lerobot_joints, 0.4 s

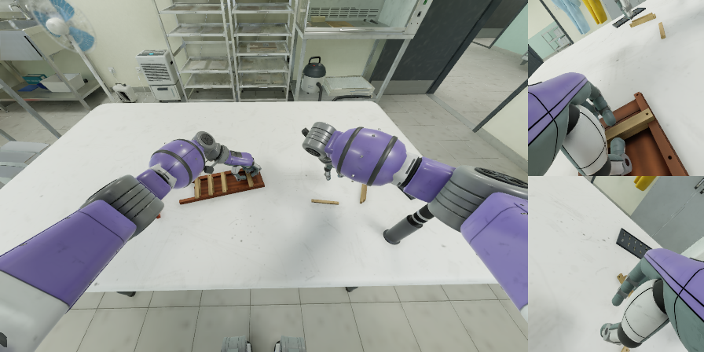R joints 88 33 -78 84 35 -107 123, 560 -247 836, 2 -5 -100, 23 -97 5, 15, tips 15 26 124, 15 68 125, 7 44 74, -10 40 66. L joints 80 15 -52 37 97 -61 -75, 606 59 770, -3 -19 -98, -29 94 -17, 10, tips 18 -30 106, 18 -65 107, 7 -43 73, -10 -40 65. Torso joints 429. Base. Head 0 50. Camera 164 0 1307, 64 0 -77, 0 -100 0
{"right_j1.pos": 88.0, "right_j2.pos": 33.2, "right_j3.pos": -77.8, "right_j4.pos": 84.0, "right_j5.pos": 34.5, "right_j6.pos": -106.9, "right_j7.pos": 122.9, "right_grip.pos": 16, "right_thumb_x.pos": 14.8, "right_thumb_y.pos": 25.7, "right_thumb_z.pos": 124.3, "right_index_x.pos": 15.1, "right_index_y.pos": 67.7, "right_index_z.pos": 125.5, "right_middle_x.pos": 6.7, "right_middle_y.pos": 44.0, "right_middle_z.pos": 74.4, "right_ring_x.pos": -10.2, "right_ring_y.pos": 40.1, "right_ring_z.pos": 65.6, "left_j1.pos": 80.0, "left_j2.pos": 14.8, "left_j3.pos": -52.4, "left_j4.pos": 37.1, "left_j5.pos": 96.9, "left_j6.pos": -61.4, "left_j7.pos": -74.7, "left_grip.pos": 10, "left_thumb_x.pos": 18.1, "left_thumb_y.pos": -29.6, "left_thumb_z.pos": 105.9, "left_index_x.pos": 18.0, "left_index_y.pos": -65.0, "left_index_z.pos": 107.5, "left_middle_x.pos": 6.7, "left_middle_y.pos": -43.5, "left_middle_z.pos": 73.5, "left_ring_x.pos": -9.9, "left_ring_y.pos": -40.0, "left_ring_z.pos": 65.5, "t1.pos": 429.2, "forward.pos": 0.0, "left.pos": 0.0, "turn_left.pos": 0.0, "pan.pos": 0.0, "tilt.pos": 50.0}

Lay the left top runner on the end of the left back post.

{"right_j1.pos": 88.0, "right_j2.pos": 33.2, "right_j3.pos": -77.8, "right_j4.pos": 84.0, "right_j5.pos": 34.5, "right_j6.pos": -106.9, "right_j7.pos": 122.9, "right_grip.pos": 46, "right_thumb_x.pos": 14.8, "right_thumb_y.pos": 1.8, "right_thumb_z.pos": 125.9, "right_index_x.pos": 14.5, "right_index_y.pos": 94.7, "right_index_z.pos": 126.6, "right_middle_x.pos": 6.6, "right_middle_y.pos": 43.7, "right_middle_z.pos": 73.8, "right_ring_x.pos": -10.3, "right_ring_y.pos": 40.4, "right_ring_z.pos": 65.2, "left_j1.pos": 80.0, "left_j2.pos": 14.8, "left_j3.pos": -52.4, "left_j4.pos": 37.1, "left_j5.pos": 96.9, "left_j6.pos": -61.4, "left_j7.pos": -74.7, "left_grip.pos": 10, "left_thumb_x.pos": 18.1, "left_thumb_y.pos": -29.9, "left_thumb_z.pos": 105.8, "left_index_x.pos": 18.1, "left_index_y.pos": -64.2, "left_index_z.pos": 107.5, "left_middle_x.pos": 5.7, "left_middle_y.pos": -43.4, "left_middle_z.pos": 74.4, "left_ring_x.pos": -9.9, "left_ring_y.pos": -40.0, "left_ring_z.pos": 65.9, "t1.pos": 429.2, "forward.pos": 0.0, "left.pos": 0.1, "turn_left.pos": 0.0, "pan.pos": 0.0, "tilt.pos": 50.0}
